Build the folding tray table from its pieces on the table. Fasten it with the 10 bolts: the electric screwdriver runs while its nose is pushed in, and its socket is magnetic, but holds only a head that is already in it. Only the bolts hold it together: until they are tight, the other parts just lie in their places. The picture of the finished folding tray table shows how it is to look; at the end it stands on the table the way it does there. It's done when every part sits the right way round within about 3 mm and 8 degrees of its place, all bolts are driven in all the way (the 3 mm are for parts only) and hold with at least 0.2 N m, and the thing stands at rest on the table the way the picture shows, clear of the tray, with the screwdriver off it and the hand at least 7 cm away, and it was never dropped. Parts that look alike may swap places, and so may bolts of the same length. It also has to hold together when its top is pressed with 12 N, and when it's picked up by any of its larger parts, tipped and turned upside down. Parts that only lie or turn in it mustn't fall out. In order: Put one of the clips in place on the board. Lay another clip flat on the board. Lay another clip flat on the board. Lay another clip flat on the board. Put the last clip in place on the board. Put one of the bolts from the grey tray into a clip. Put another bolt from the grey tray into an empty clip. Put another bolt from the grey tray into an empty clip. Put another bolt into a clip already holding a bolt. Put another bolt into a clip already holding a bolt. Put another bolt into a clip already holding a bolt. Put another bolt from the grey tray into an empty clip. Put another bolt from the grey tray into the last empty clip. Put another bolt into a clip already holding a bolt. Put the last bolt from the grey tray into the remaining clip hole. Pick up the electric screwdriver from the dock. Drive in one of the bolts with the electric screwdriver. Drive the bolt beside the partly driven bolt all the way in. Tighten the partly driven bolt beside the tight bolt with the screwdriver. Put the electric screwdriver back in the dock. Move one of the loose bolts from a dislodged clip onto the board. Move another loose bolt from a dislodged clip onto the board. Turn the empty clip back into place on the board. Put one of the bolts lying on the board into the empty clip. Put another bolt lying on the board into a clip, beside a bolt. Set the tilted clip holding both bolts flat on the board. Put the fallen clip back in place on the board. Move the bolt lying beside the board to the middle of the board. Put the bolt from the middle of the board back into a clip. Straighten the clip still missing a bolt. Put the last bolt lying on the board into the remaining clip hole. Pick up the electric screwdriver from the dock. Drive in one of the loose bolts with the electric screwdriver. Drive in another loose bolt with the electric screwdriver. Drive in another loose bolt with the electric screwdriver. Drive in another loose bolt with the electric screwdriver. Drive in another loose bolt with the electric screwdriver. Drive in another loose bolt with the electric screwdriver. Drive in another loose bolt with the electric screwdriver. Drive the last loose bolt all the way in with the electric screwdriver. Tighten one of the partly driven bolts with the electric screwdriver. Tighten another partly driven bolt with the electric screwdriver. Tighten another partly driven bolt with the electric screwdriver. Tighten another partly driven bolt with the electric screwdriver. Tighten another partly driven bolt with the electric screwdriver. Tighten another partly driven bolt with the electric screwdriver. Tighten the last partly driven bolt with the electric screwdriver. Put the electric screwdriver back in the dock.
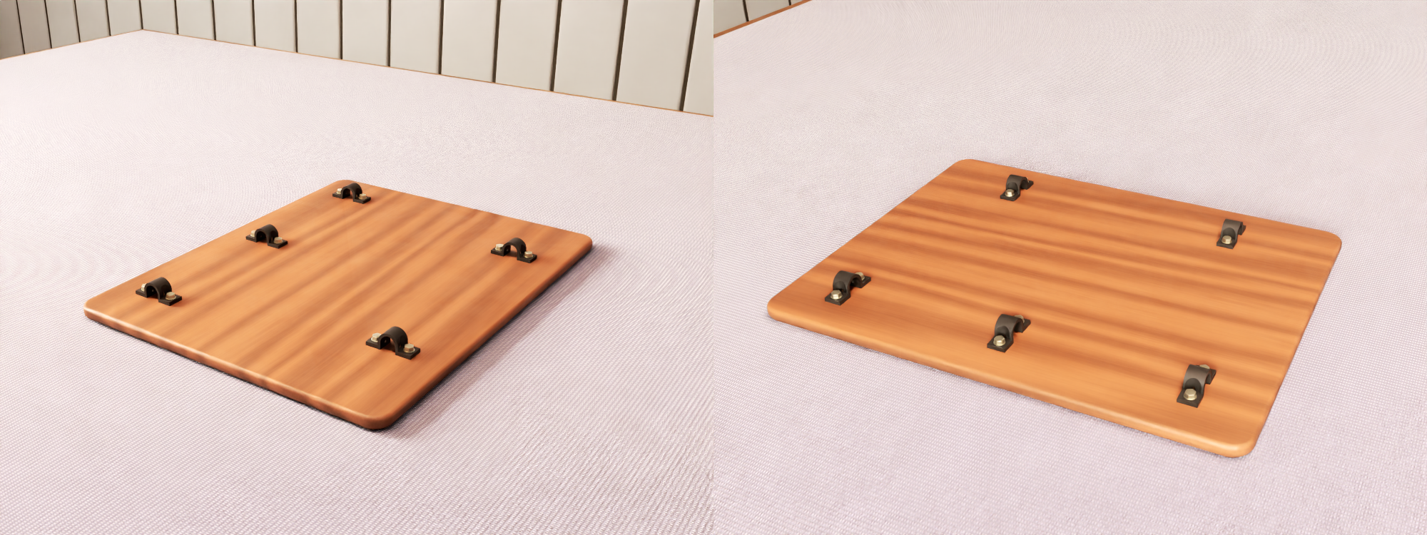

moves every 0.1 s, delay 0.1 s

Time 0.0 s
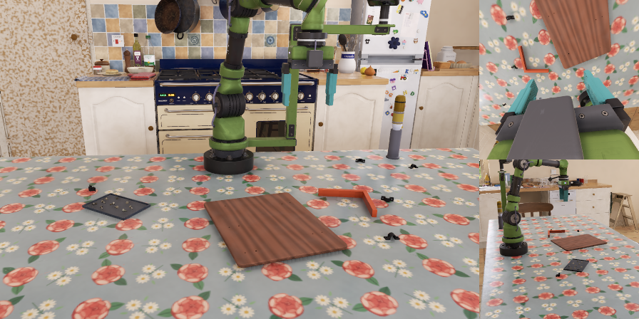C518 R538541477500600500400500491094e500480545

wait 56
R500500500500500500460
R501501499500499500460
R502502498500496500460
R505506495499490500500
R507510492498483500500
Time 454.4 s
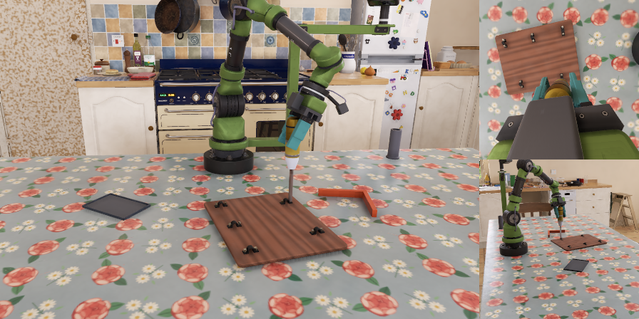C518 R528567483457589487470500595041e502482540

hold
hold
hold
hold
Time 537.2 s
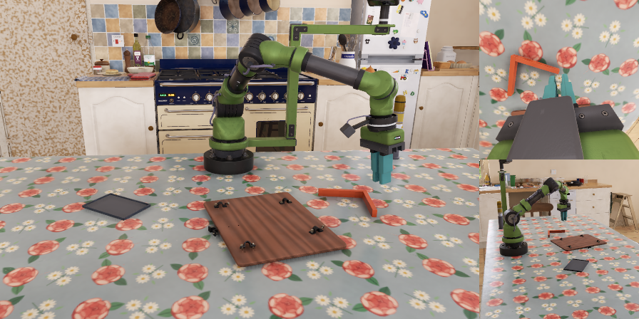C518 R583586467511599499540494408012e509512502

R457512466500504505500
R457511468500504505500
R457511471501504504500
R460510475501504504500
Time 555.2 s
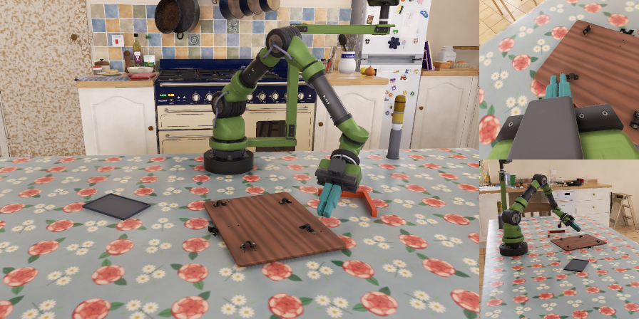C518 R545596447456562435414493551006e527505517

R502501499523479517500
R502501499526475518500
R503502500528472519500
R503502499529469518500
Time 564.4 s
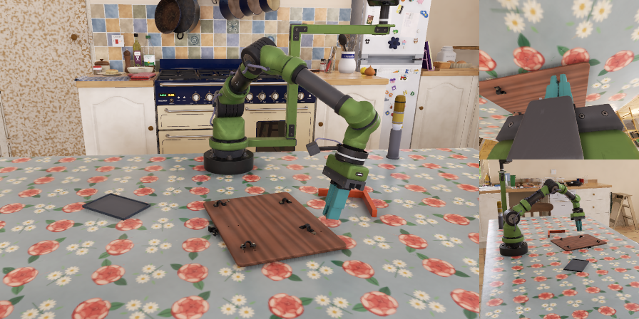C518 R549598447477597492529499404006e511514501

R491500499496516481500
R489500499494523475500
R486500499493528472500
R485499499493531470500
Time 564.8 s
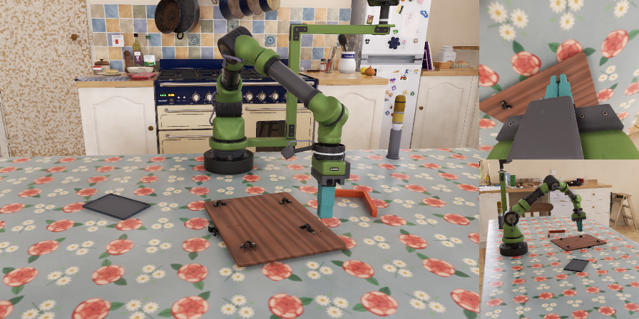C518 R545598446503599486500486401006e496508502

R483498499493533471500
R481497499492534472500
R480498499492534475500
R480498500492533478500
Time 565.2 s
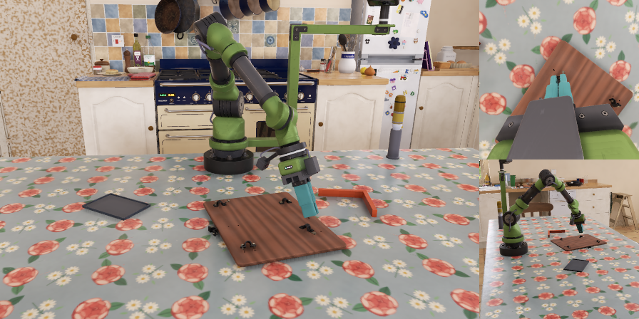C518 R536597446533587462442487420006e480497513

R480497501491531481500
R481495500489529484500e543483522
R481494498488527486500
R480497497489525489500
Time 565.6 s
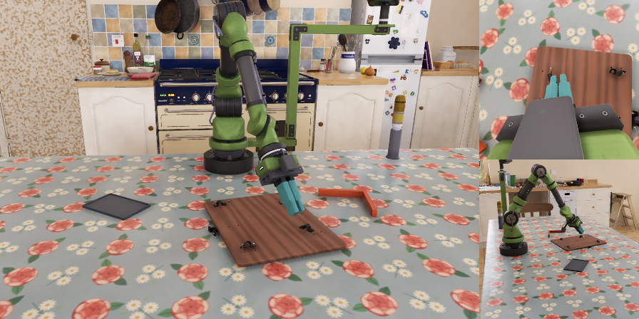C518 R528596447531571436412496453006e495490522

R483499498490521492500e522501502
R488504499493514495500
R493512500496507498500
R497515500498503499500
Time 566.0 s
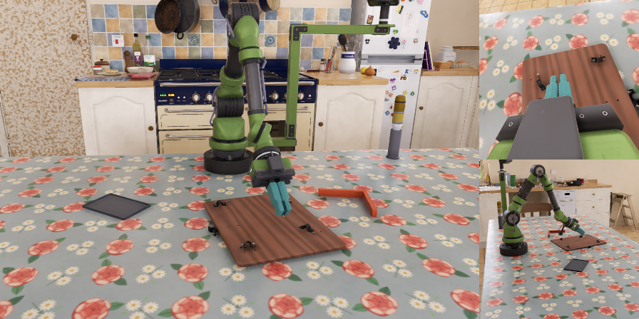C518 R523597446521561424404500473006e500490522

R499513500
R500508500
hold
hold
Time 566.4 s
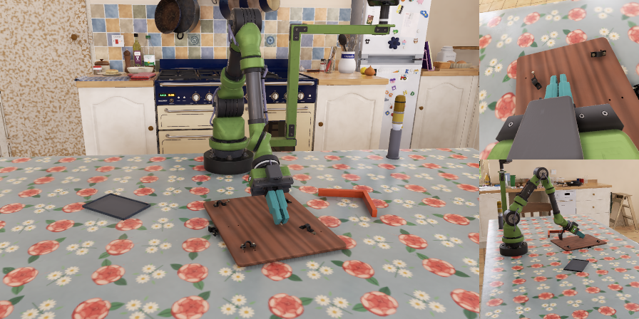C518 R523601446521560423403500474006e502494517

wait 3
R500501500
R500503500
R500504500
R500504500
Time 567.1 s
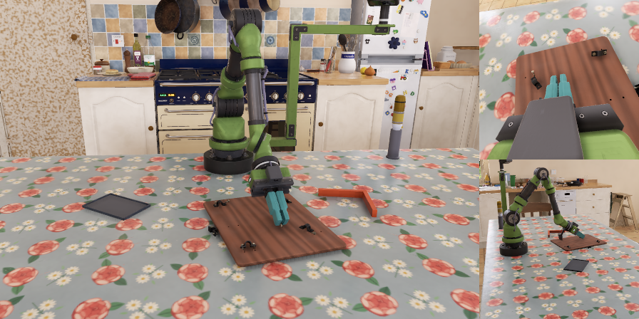C518 R523602446521560423403500474006e502495516

R500503500
R500503500
R500503500
R500503500
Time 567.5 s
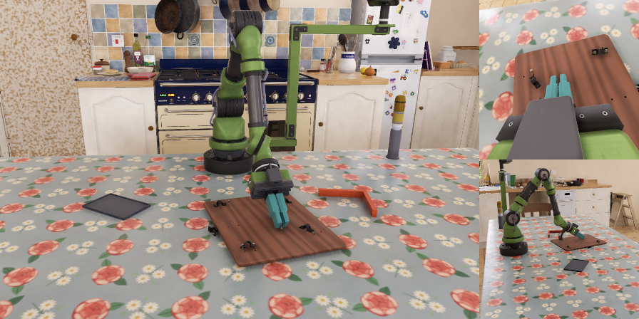C518 R523604446521560423403500474006e502496515

R500502500
R500503500
R500504501
R500500500500500500500
hold
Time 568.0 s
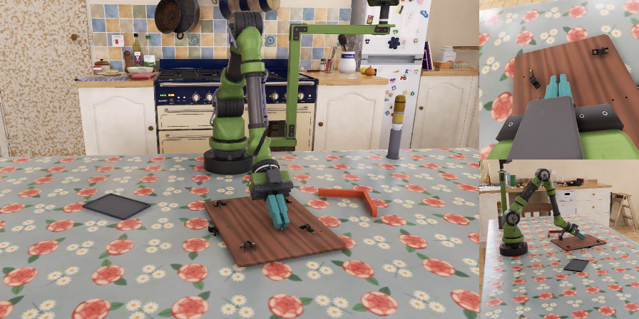C518 R523604446521559422403500474006e502496515

R500500500
hold
hold
R500500500500500500515
R500500500500500500506
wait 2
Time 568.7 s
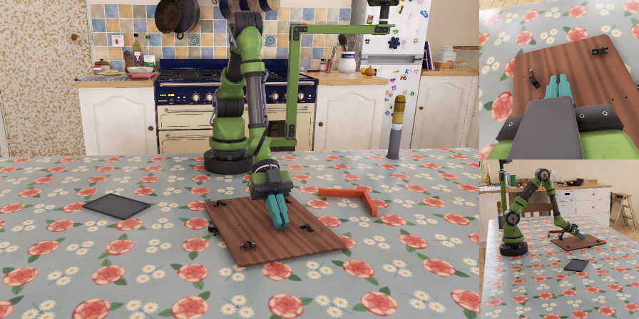C518 R523604446521560423403500474007e502496515

hold
hold
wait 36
R500498500
R500495500
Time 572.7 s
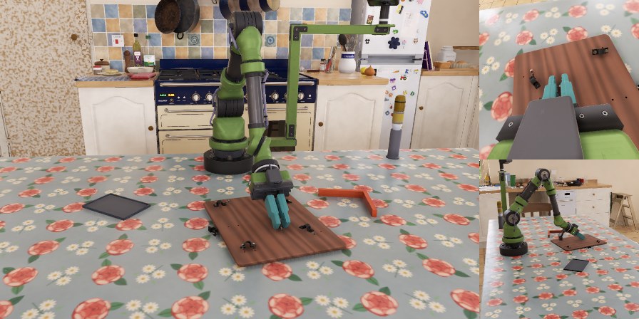C518 R523604446521560423403500474012e502496515

R500493500
R500491500
R500492500
R500494500
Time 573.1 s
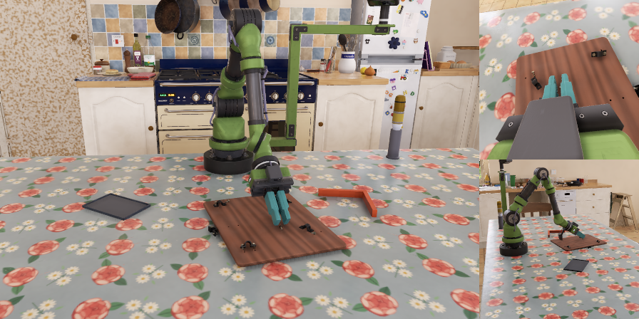C518 R523600446521560422403500474012e502493518

R500495500
R500494500
R501493499502500501500
R504492498504499502500
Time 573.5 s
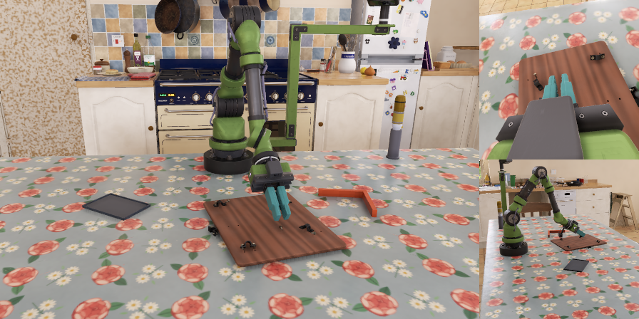C518 R523598446521560423403500474012e501492520

R510496494511496504500
R516502491519494507500
R522503489524492510500
R525503491526491511500
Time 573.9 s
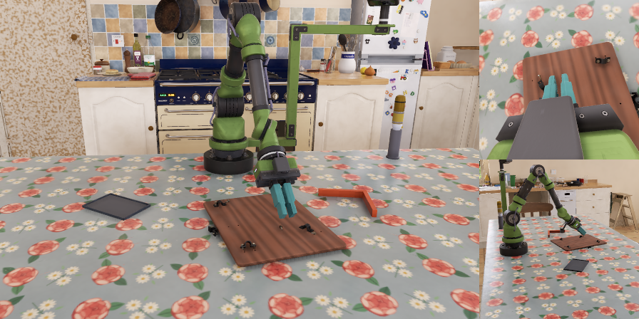C518 R527597444520572434405499469012e502490522

R525503492526491511500
R524504493525491511500
R521504494522492509500
R514506497514495505500
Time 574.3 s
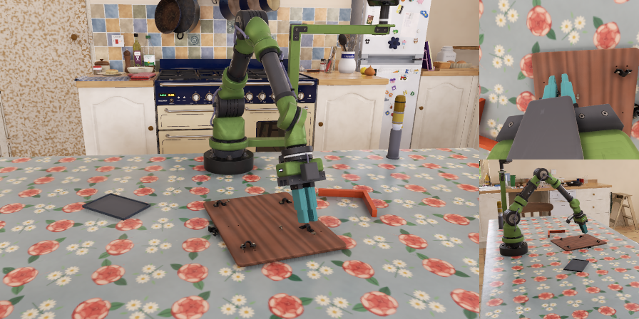C518 R537598439514594468410498456012e507497515

R507508500507498502500
R503508501
R502505500
R501503500500500500500
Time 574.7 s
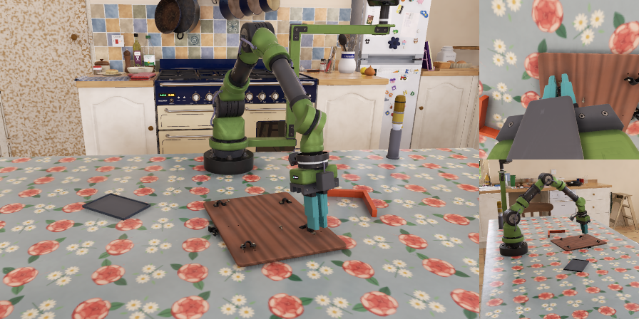C518 R541601439510598482413500451012e510503509

hold
hold
hold
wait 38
R500502499
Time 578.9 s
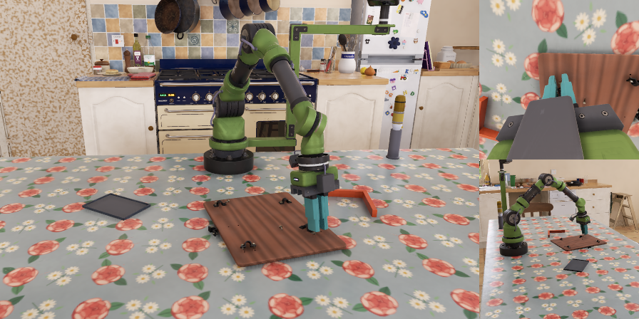C518 R541602439510598482413500451012e510503509

R500504499
R500506500
R500506500
R501506500
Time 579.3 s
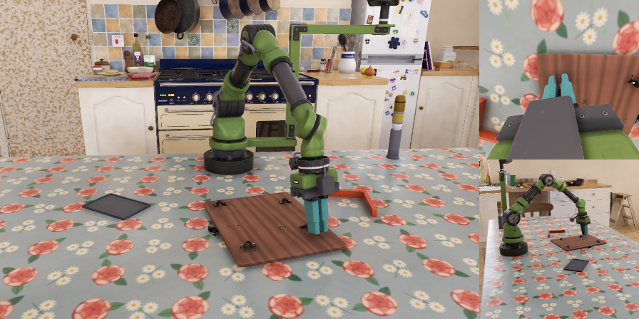C518 R541604438510598482413500451012e510504508

R501505500
R500503500
R499502500
R500502500
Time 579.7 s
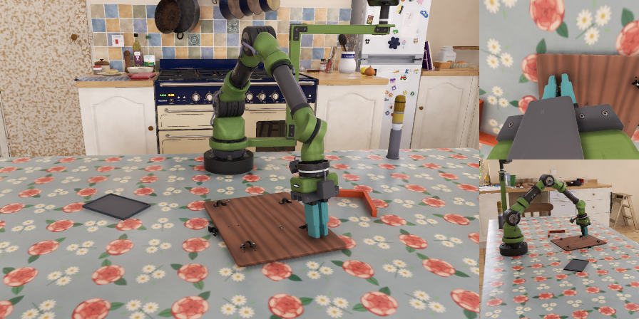C518 R541606438510598482413500451012e510505508

R500503500
R500503500
R500500500
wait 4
R500500500500500500488
hold
hold
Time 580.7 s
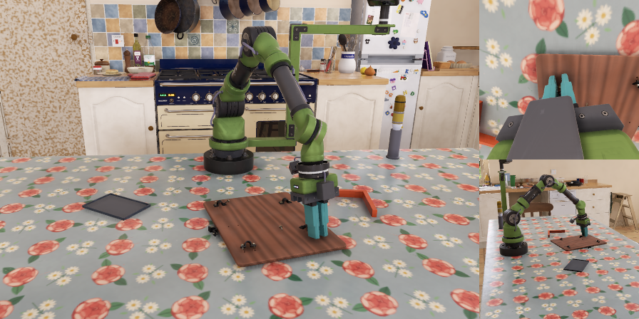C518 R541606438510598482413500451012e510505508

hold
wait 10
R500499500
R500496500
R500493500
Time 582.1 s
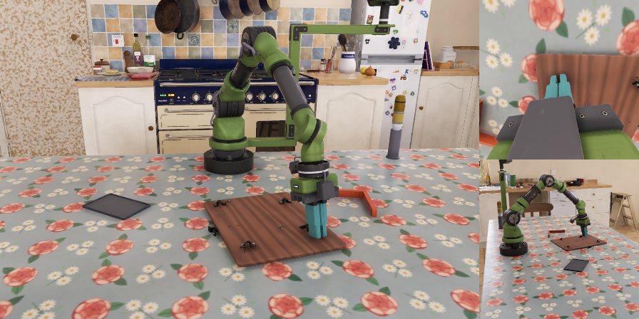C518 R541606438510598482413500451006e510505508

R500490500
R501489500
R501489500
R500492500500499500500
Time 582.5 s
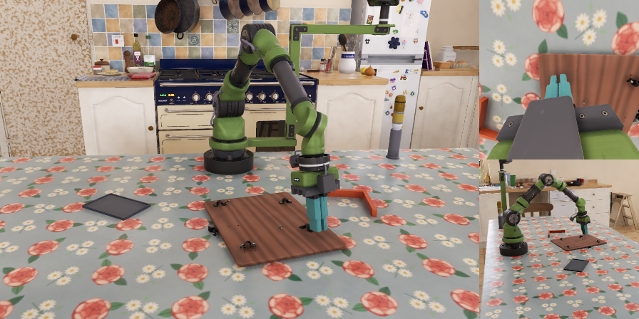C518 R542601439510598482413500451006e510503509

R498496499500498500500
R495499500501493501500
R492501501501486503500
R487501502502477504500
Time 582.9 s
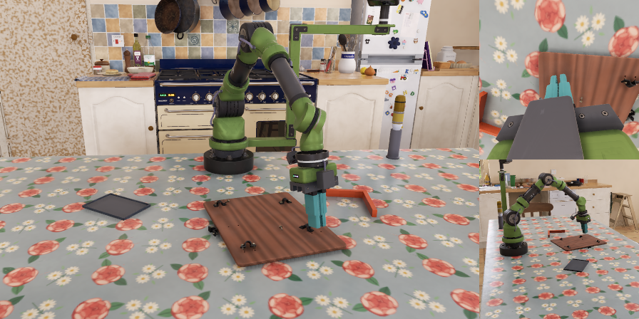C518 R540600439510598483417499445006e509503509

R483500502502469504500
R480500502503463504500
R478501502503459503500
R477501503503457502500
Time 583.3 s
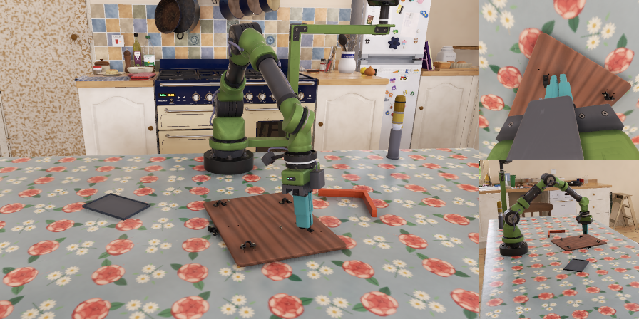C518 R533600440510599492451498413006e502504507

R477500503503457501500
R478500504503457499500
R479500504502457498500
R480500505502458496500
